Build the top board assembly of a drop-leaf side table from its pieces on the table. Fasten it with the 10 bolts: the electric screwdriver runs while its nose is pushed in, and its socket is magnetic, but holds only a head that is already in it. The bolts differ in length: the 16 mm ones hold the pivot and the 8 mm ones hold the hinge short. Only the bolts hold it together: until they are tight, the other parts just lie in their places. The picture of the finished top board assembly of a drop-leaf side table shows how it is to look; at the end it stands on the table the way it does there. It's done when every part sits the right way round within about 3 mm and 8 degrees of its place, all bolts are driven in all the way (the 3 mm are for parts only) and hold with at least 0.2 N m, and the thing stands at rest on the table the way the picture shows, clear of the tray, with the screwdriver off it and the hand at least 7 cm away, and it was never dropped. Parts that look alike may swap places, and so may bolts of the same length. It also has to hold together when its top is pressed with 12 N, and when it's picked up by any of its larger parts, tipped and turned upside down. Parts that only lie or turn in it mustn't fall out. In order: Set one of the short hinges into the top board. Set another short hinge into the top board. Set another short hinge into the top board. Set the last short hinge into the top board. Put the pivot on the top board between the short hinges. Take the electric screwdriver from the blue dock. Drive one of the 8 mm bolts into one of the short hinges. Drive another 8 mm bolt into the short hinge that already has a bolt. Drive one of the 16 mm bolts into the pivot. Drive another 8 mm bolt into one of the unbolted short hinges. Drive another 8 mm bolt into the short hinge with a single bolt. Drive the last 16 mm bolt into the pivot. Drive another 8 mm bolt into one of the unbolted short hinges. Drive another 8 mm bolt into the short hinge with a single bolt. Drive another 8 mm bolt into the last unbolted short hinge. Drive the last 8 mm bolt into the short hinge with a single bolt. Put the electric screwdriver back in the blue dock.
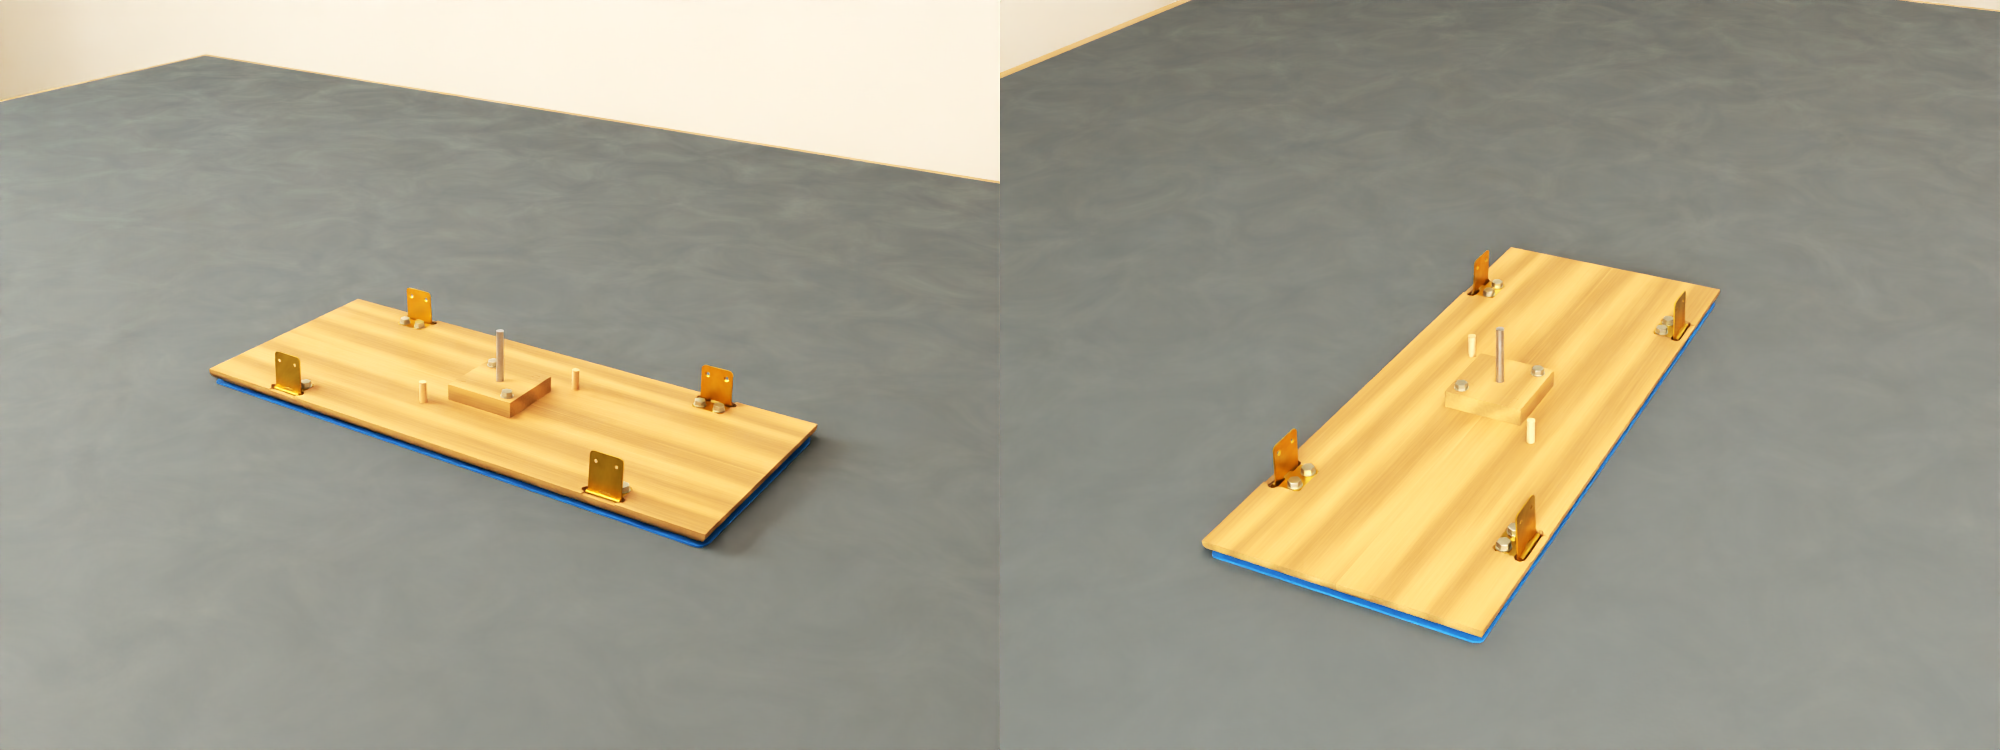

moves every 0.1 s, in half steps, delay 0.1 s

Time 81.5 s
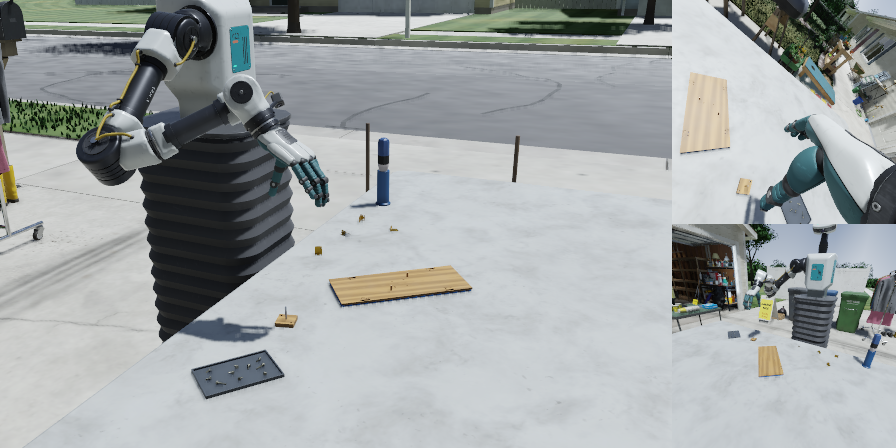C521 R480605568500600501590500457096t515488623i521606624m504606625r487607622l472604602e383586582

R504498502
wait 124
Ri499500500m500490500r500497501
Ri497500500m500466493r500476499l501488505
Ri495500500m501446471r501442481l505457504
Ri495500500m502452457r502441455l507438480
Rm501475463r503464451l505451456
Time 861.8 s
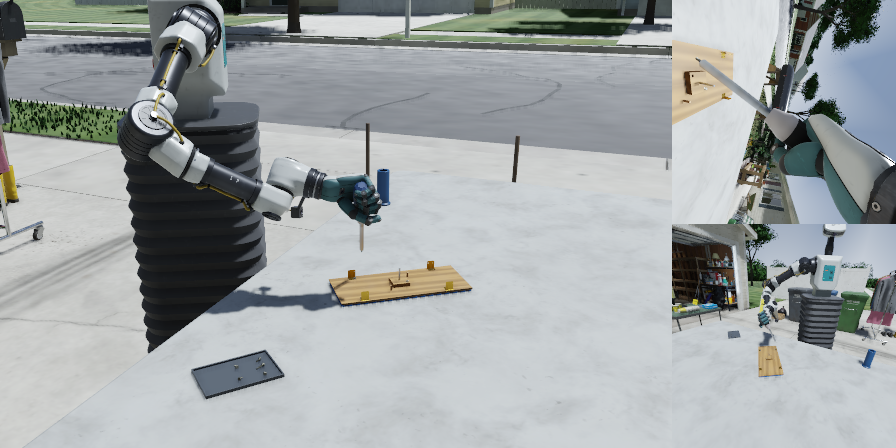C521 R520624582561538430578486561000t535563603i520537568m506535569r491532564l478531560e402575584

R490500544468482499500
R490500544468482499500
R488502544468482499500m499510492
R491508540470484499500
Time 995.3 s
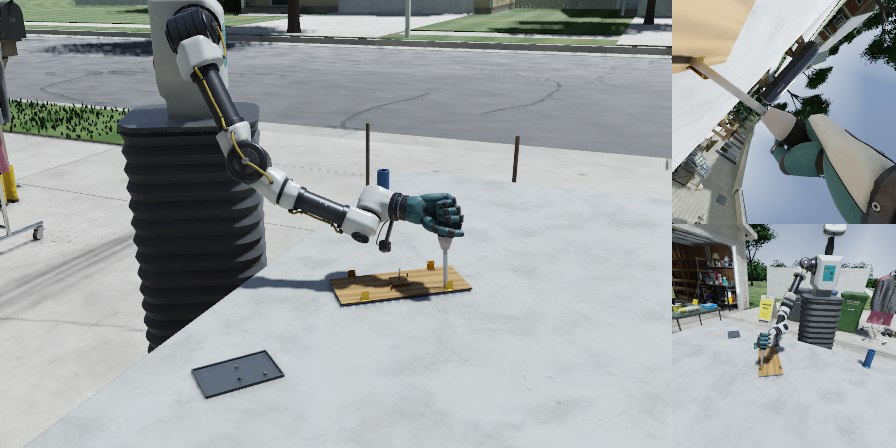C521 R564630587541488409591508540000t535564603i520538567m505535568r490532563l477534557e448604626

R484502553462500493500
R486504544470498493500
R491504532478498495500
R493504518488500500500
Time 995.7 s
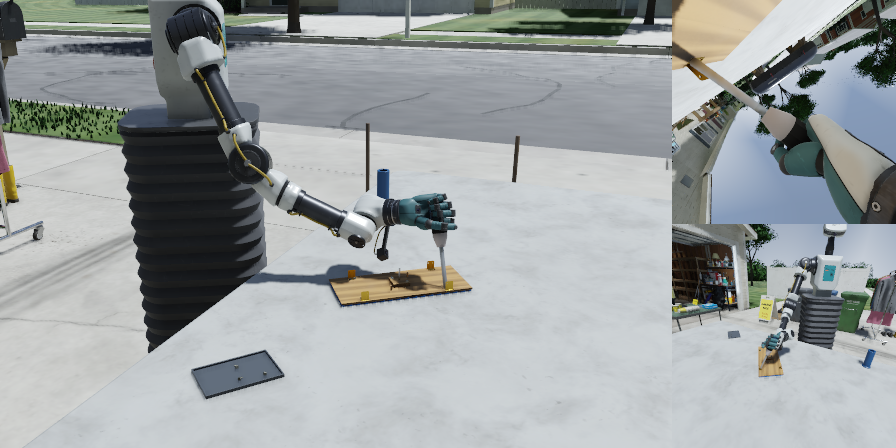C521 R562629596540467414592511539000t535564603i520538567m505535569r491532563l477534557e449605630

R496502510
R496498506
R496494506r499510488
R496484512
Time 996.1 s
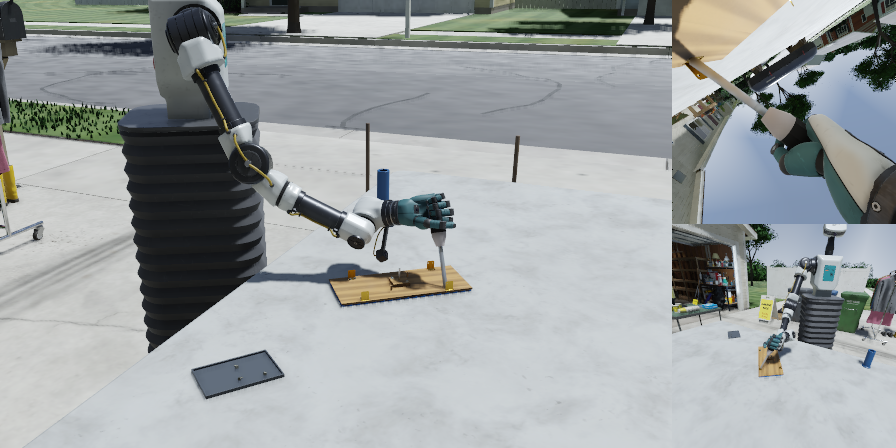C521 R561629597540466415592512538000t535564602i520538568m505535569r491532563l477533557e448606631

R495470518m500509492l501509492
R495470516
R496482508
hold
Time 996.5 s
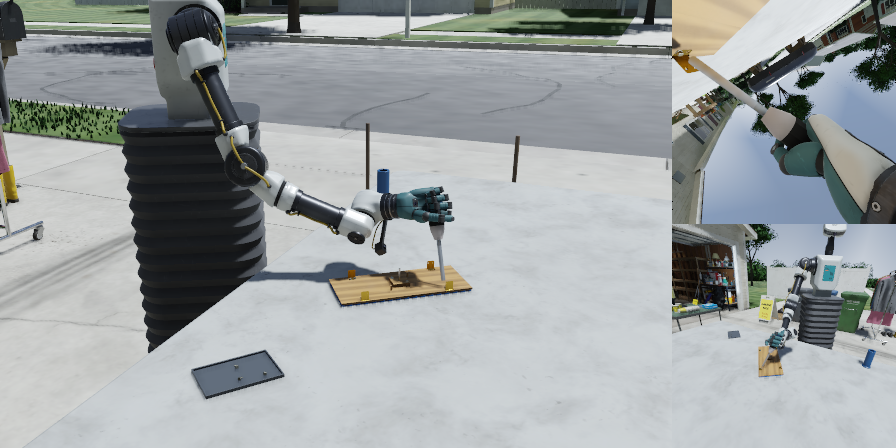C521 R561626600540466415592513538000t535564603i520538567m506535568r491532563l477533557e445607632

hold
hold
hold
Rm500510493
Rr498510488
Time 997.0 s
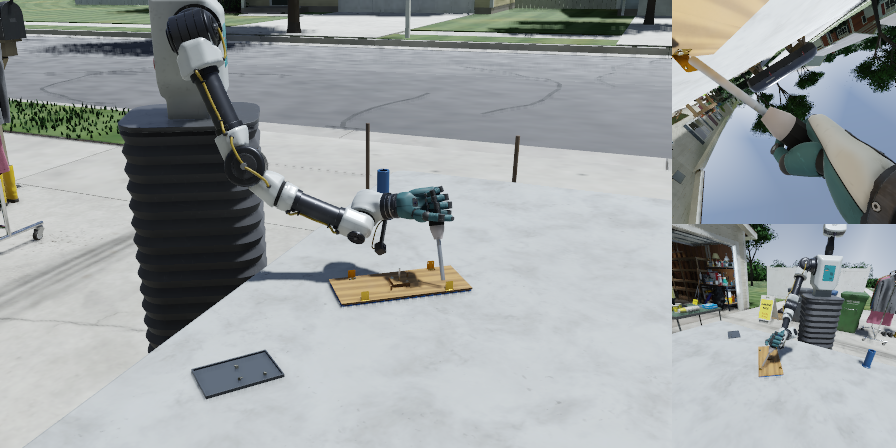C521 R561625600540466415592513538000t535564603i520538567m506535568r491532563l477533557e445607632

hold
hold
hold
hold
hold
hold
Rr499510488
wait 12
Rr500510488
hold
hold
hold
hold
hold
Rr499510487
hold
hold
hold
Rm499510493r498510488
hold
hold
hold
hold
Rr499510488
Ri500509490m500510493
hold
hold
hold
hold
Ri501509491
R498488500
R496472498
R487464486502504496500
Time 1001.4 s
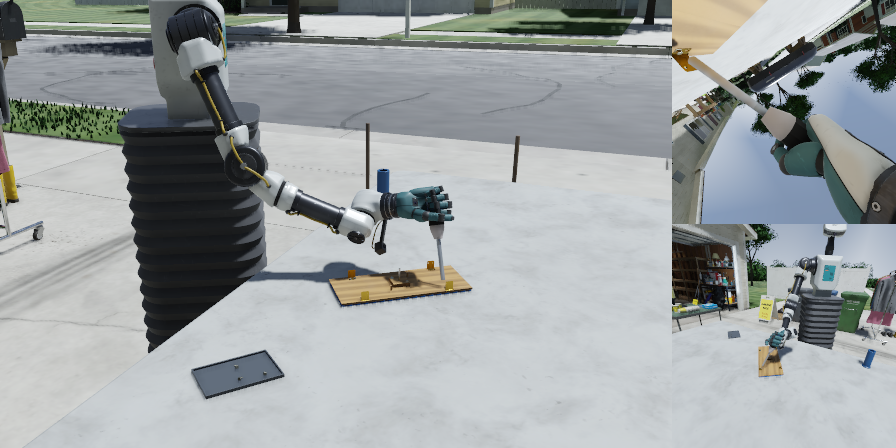C521 R561624599540466415592513538000t535564603i520538567m505535568r491532563l477533557e445607631

R465468463508510492500
R446478442512514488500
R436484432514516487500
R432488430514518487500
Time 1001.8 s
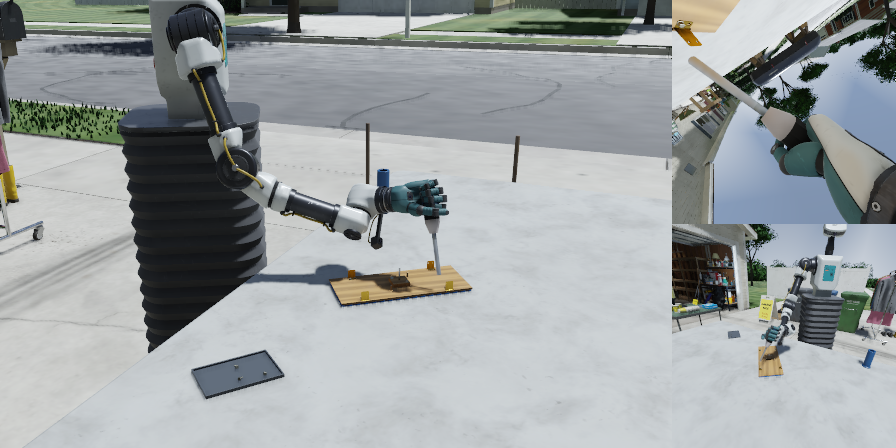C521 R553620590532469410595505532000t535564603i520538567m505535568r491532563l477533557e438608626

R430486431514520487500
R428486433514520487500
R428486435516520487500r500510488
R426488435516522487500
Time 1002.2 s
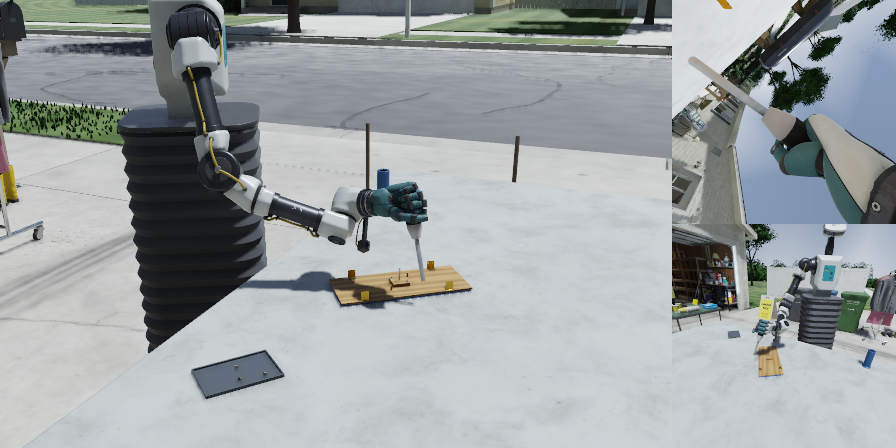C521 R538618575517477404598493519000t535564603i520538567m505535568r491532563l477533557e429607619

R424490435516522487500
R422492437518522489500
R422492441518522491500r499510488
R422494445520524491500
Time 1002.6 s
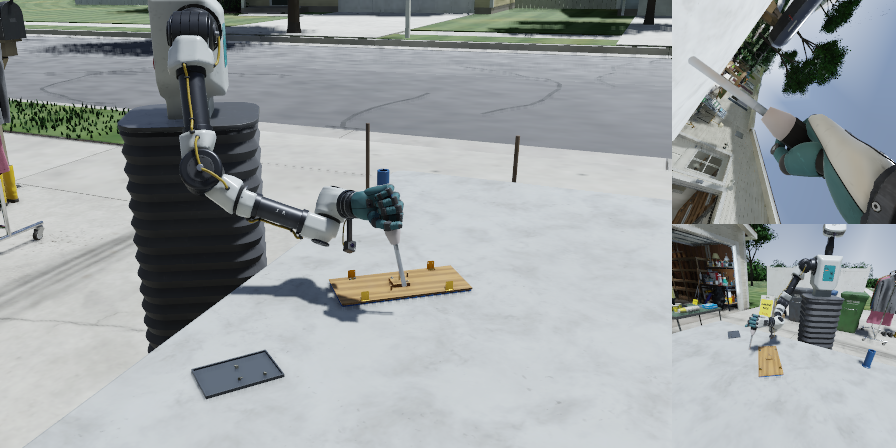C521 R522618561501488401599484503000t535564603i520538567m505535568r491532563l477533557e419604611

R418498447520524493500l500509493
R414502449522524495500m500510494
R410506453524526497500
R411510459524526499500
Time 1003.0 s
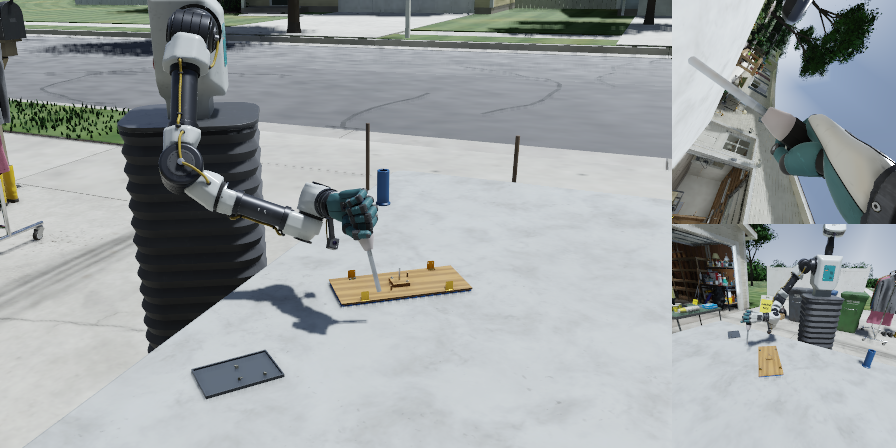C521 R504619549484504401597481484000t535564603i520538567m505535569r491532563l477534557e410598603

R411514465526526503500
R415516475526528507500
R416518485526528511500m500510493
R420518493526526513500
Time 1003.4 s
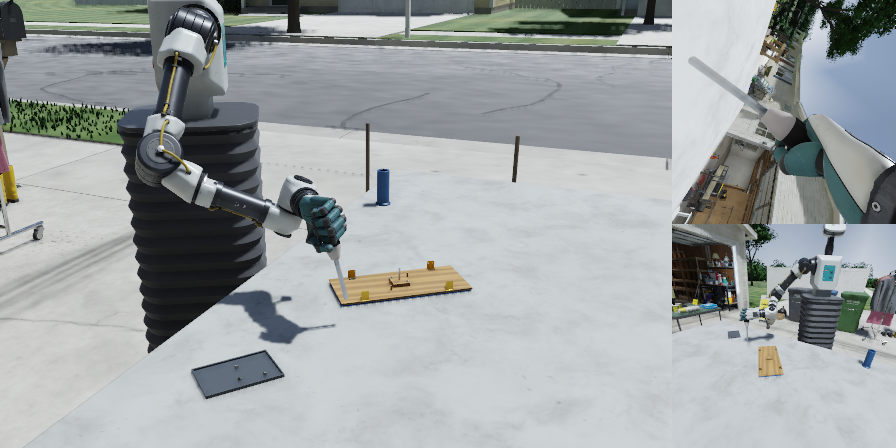C521 R485624542466520408592488464000t535564603i520538567m505535569r491532563l477534557e402590595

R428518499524522513500
R440516504520518513500
R456510506514514510500
R476504507508508506500r498510488l501509492
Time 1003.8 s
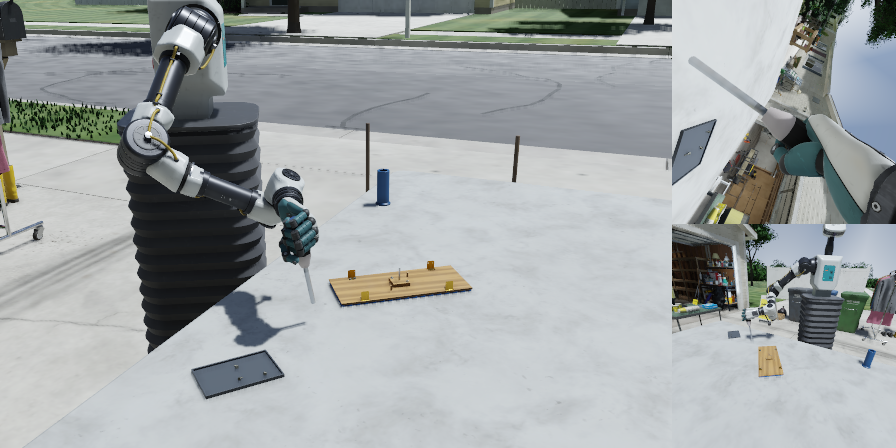C521 R469628542452529417587504451000t535564603i520538567m506535568r491532563l477534557e397582590

R492500506504504502500
hold
hold
hold
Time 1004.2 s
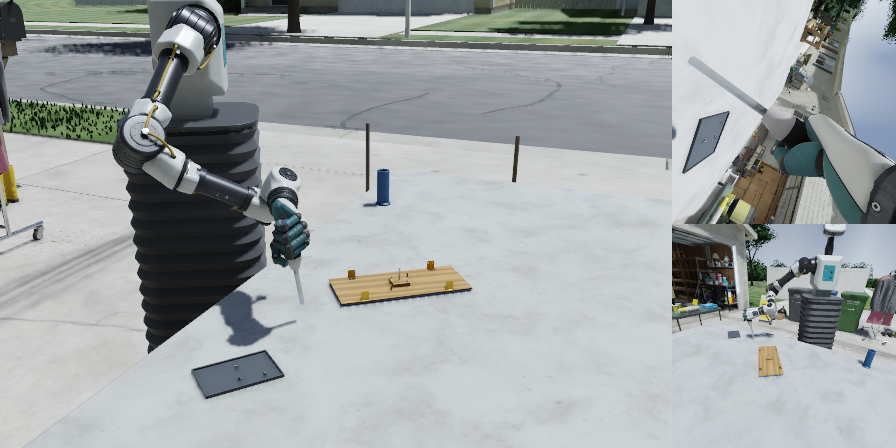C521 R467629543449530419585507448000t535564603i520538567m506535568r490532563l477534557e397582590

hold
B500499500
B498496500
R502496502r499510489 B495492500
B492487500
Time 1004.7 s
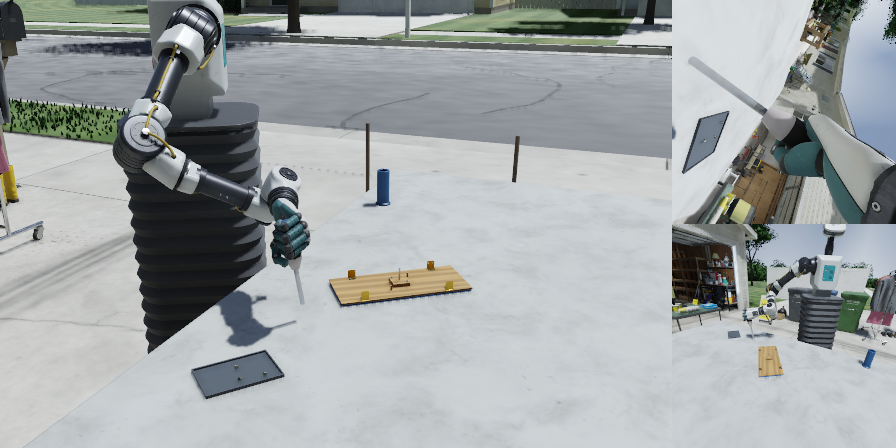C521 R467629542449530419585506448000t535564603i520538567m506535568r490532563l477534557e396582588

B490482500
Rl501509493 B487478500
B485474500
B483471501
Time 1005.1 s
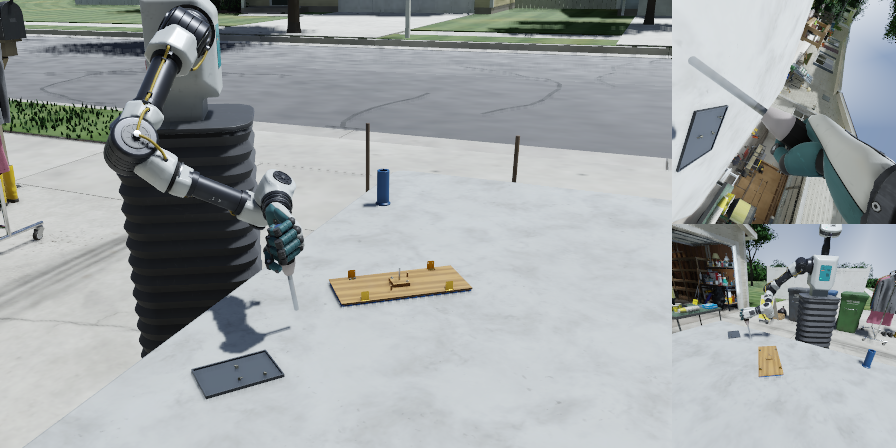C521 R463629534449530419585507448000t535564603i520538567m506535568r491532563l477534557e392582579

B482469501
B481467500
B480465500
B479464500
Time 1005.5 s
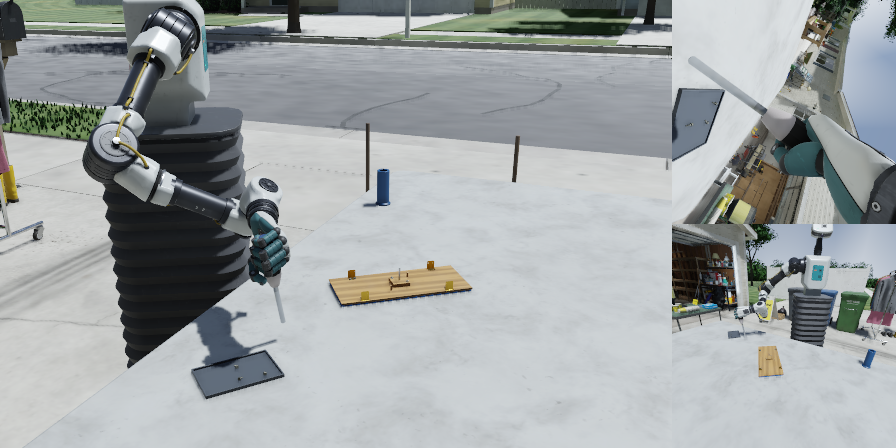C521 R456629520449530419585506449000t535564603i520538567m506535569r491532563l477534557e385582564

Rr500510488 B479464500
B480465500
B481466500
Rr499510488 B481468500
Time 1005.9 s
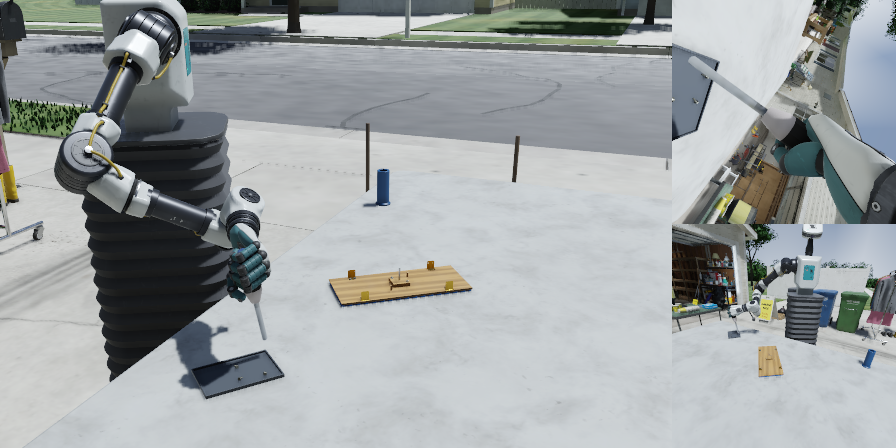C521 R449629504449530419586506449000t535564603i520538567m506535569r491533563l477534557e378582549

B482470501
B485474501
Rm500509492 B487477500
B489480500
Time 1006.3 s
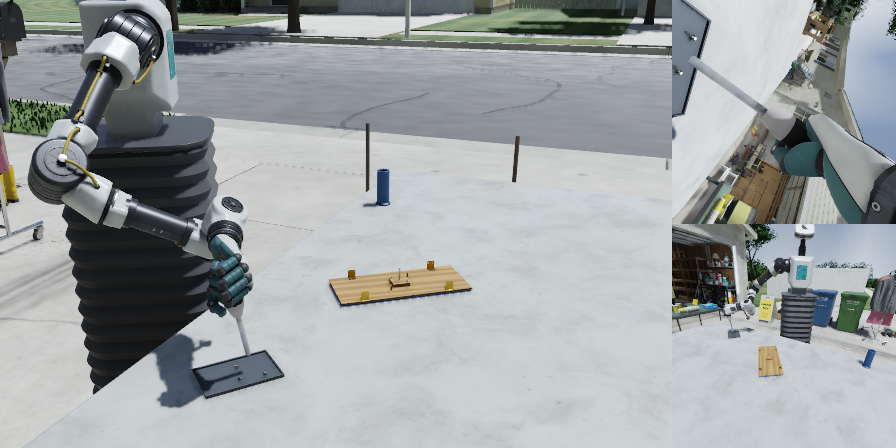C521 R443629491449530419586506449000t535564603i520538567m506535568r491532563l477534557e372582537

B491485500
B494490500
B497495500
hold
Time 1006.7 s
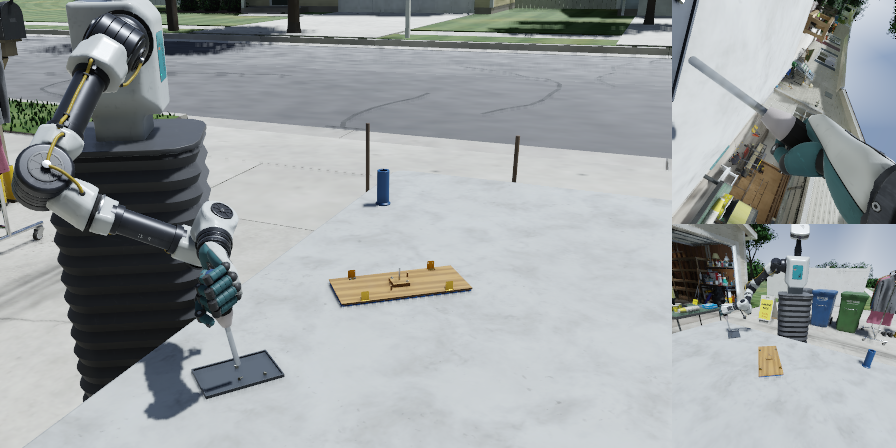C521 R440629485449530419586506449000t535564603i520538567m506535568r491532563l477534557e370582532

Rm499510493
Rr498510488
hold
hold
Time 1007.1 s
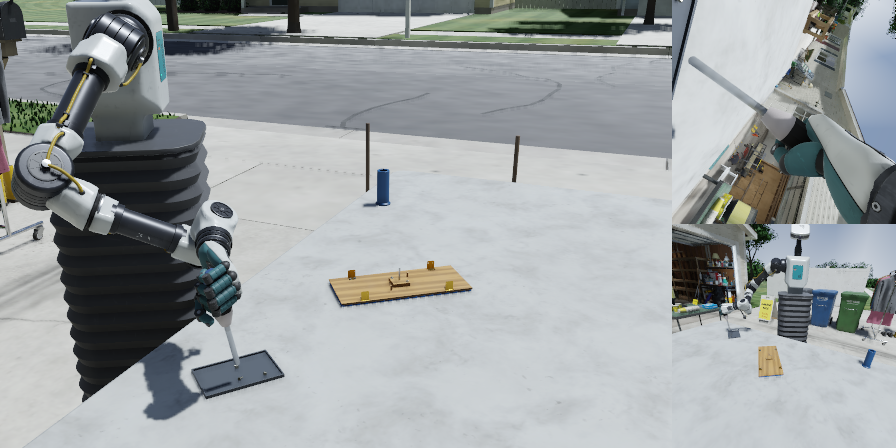C521 R441629486449530419586506449000t535564603i520538567m505535568r491532563l477534557e370582532

hold
hold
hold
hold
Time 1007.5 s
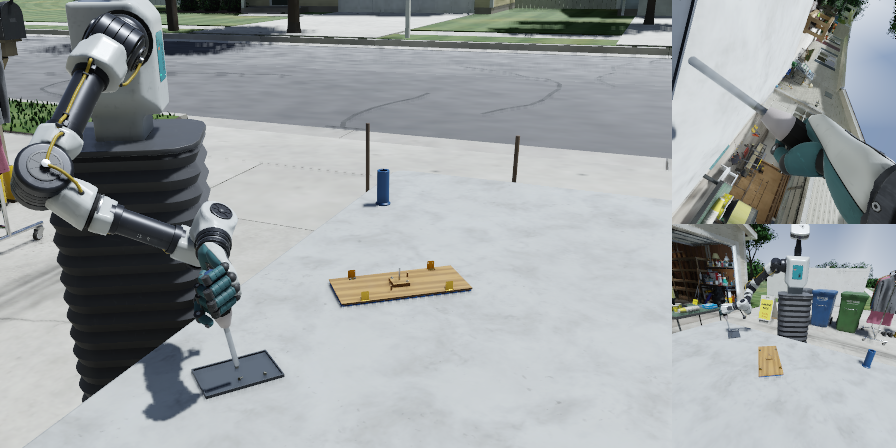C521 R440629485449530419586506449000t535564603i520538567m505535568r490532563l477534557e370582532

Rm500510493
Rr499510487
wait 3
R502498502
R500506502
R498516502502502498500l500509493
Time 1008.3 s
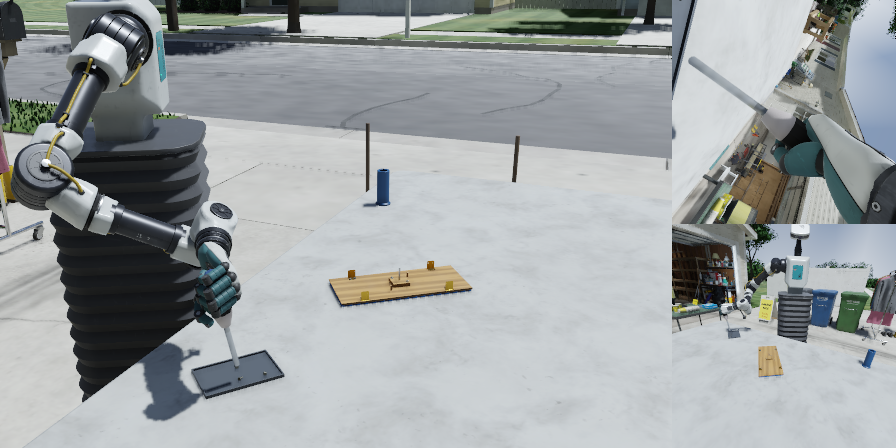C521 R440629485449530419586506449000t535564603i520538567m505535568r491532563l477534557e370583532

R498522502
R500520502
R502510502
R502500502i501509491r500510487
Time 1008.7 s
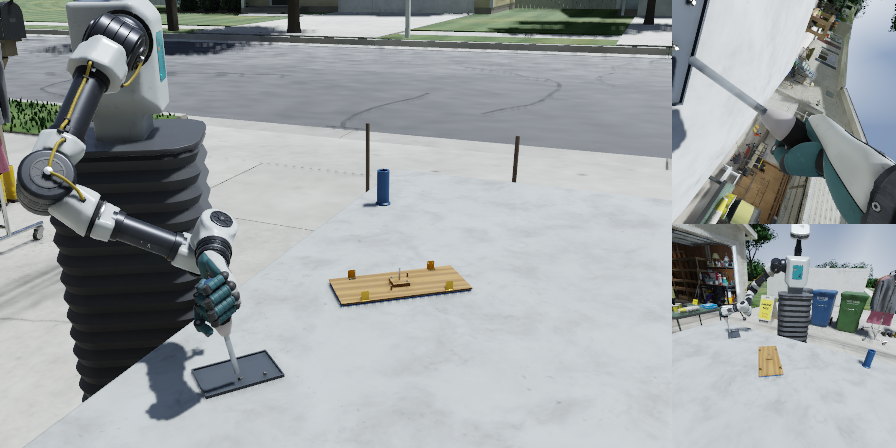C521 R440634485449531420585506448000t535564603i520538567m505535568r491532563l477534557e370587536

hold
hold
hold
Rm500509492l501509493
hold
Rr499510488
hold
Rm500510493
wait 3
Rr498510488
hold
hold
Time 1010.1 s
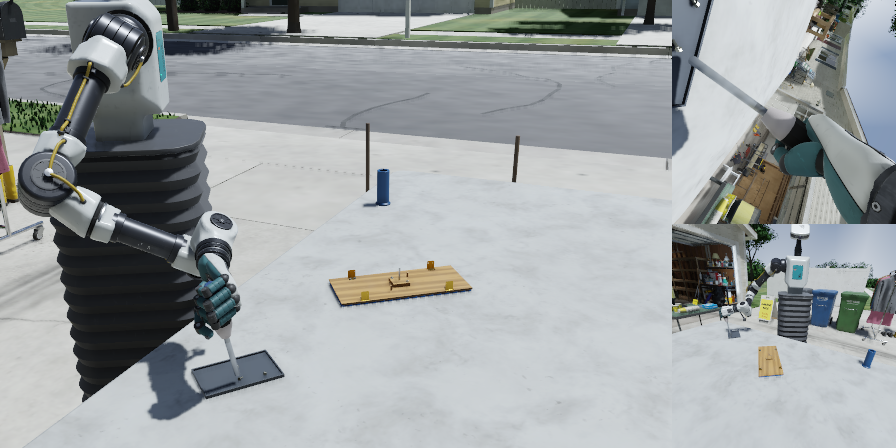C521 R440634485449531420585506448000t535564603i520538567m506535568r491532563l477534557e370587536

hold
hold
hold
hold
hold
hold
Rr499510488
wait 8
Ri501509490
R502498504
R504500506502496500500l501509494
R506504508502494500500
R506504506502494500500r500510488
R504504506
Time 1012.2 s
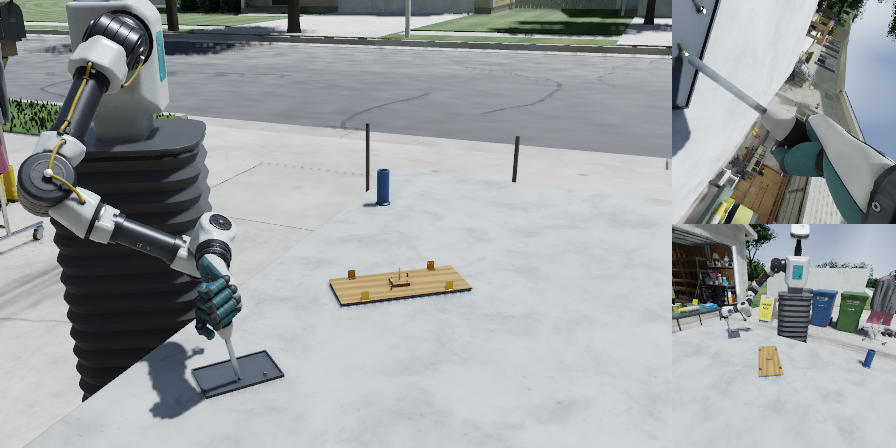C521 R441636486451531418587507451000t535564603i520538567m506535568r491532563l477534558e369587537

hold
R502498502m499510493
Rl501509493
R502496502r499510488
Ri500509491
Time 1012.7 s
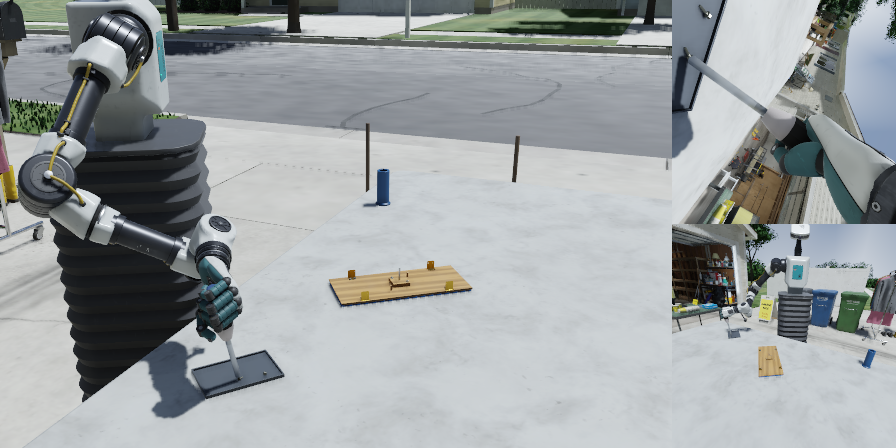C521 R441636486451531418587507451000t535564602i520538567m505535568r491532563l477534558e369588537

hold
hold
hold
Rm500510493
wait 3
R502498502r498510487l500509493
R504500500
hold
R504498502
R502498504i501509491
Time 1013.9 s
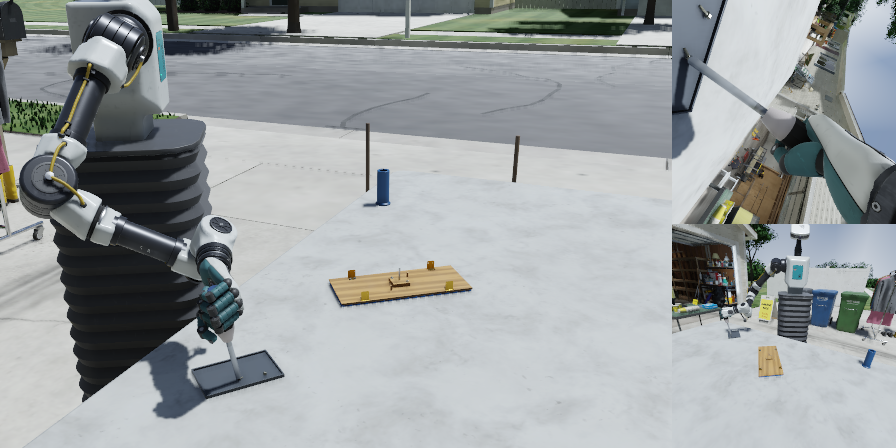C521 R441637485451531418587507451000t535564603i520538567m505535568r490532563l477534558e370589538

hold
R502498502l501509492
R502498502m500510493r499510488
hold
hold
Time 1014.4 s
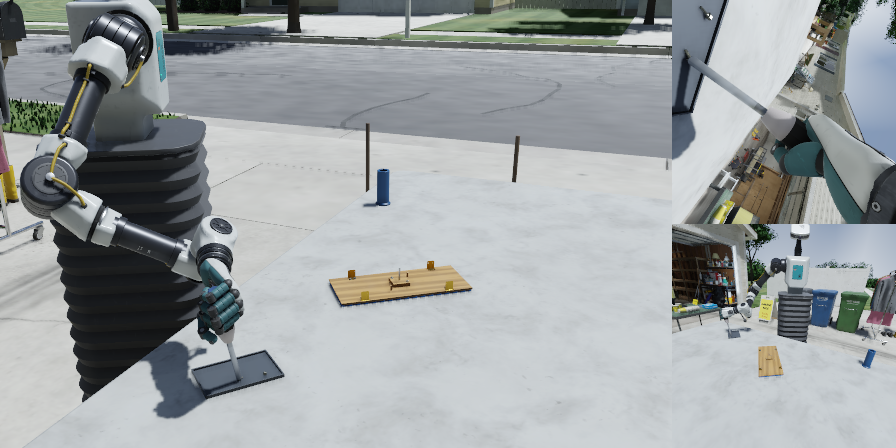C521 R441637486451531418587507451000t535564603i520538567m505535568r491532563l477534557e370589538

R502498502
hold
Rr500510488
hold
hold
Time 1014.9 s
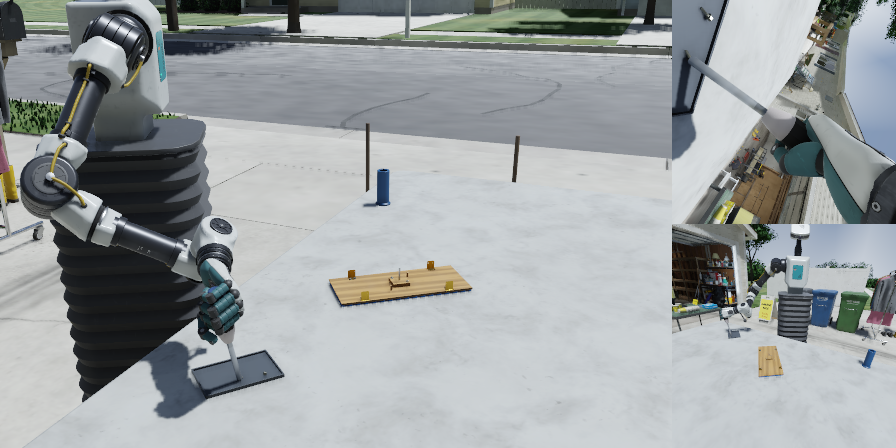C521 R441637485452531418587507451000t535564603i520538567m505535568r491532563l477534557e370589538

hold
hold
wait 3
Rr499510487
R500496504
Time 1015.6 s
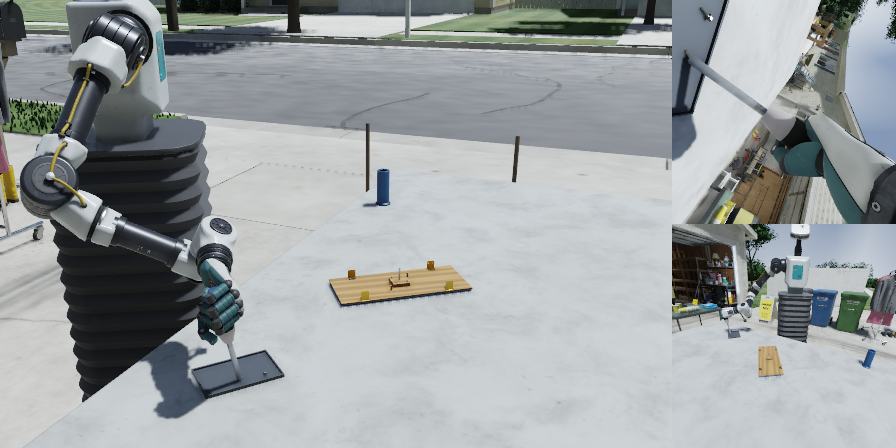C521 R441637485452531418587507451000t535564603i520538567m505535568r491532563l477534557e370589538

R502496506
R504496510
R503498514500502500500i501509491
R503496518
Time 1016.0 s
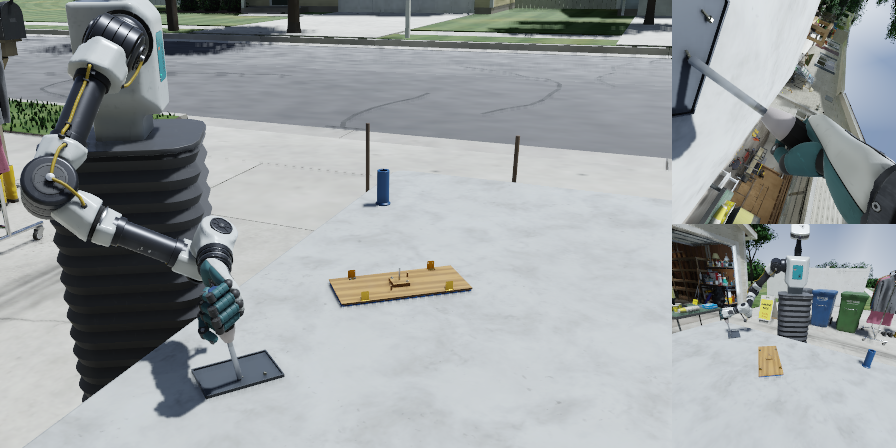C521 R441637487452531418587507451000t535564603i520538567m505535568r491532563l477534557e370590539

R505496522
R507496524500502500500r498510488
R509496528
R509496532500502500500
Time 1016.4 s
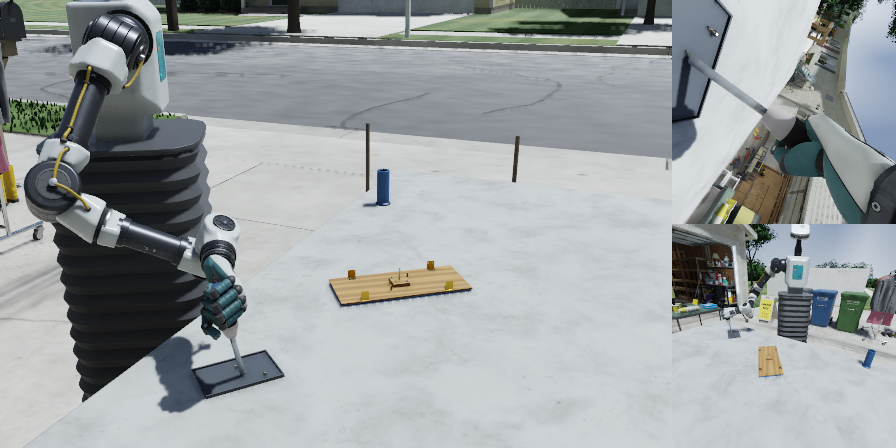C521 R442637491450532419586507450000t535564603i520538567m505535568r491532563l477534557e370594543

R509496536500504500500
R509498538500504500500
R509498536500504500500r499510488
R507496534500504500500
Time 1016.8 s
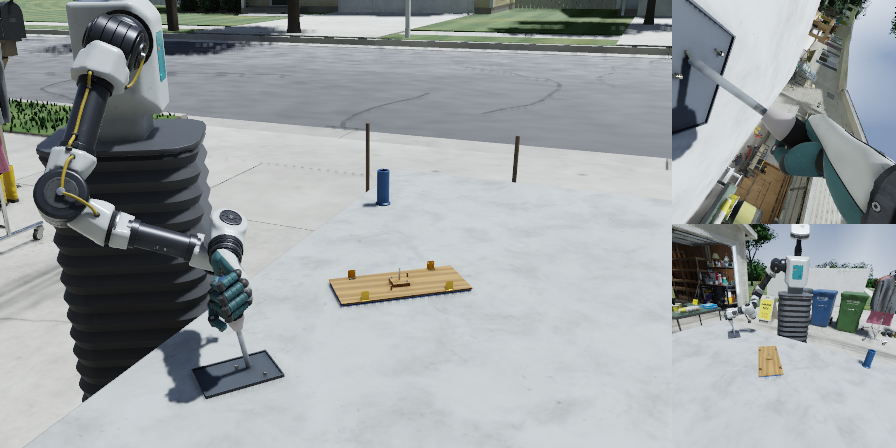C521 R444637498448531420585507448000t535564603i520538567m505535568r490532563l477534557e372599549

R505496530500504500500
R505498528
R505498522500502500500
R503496518500502500500
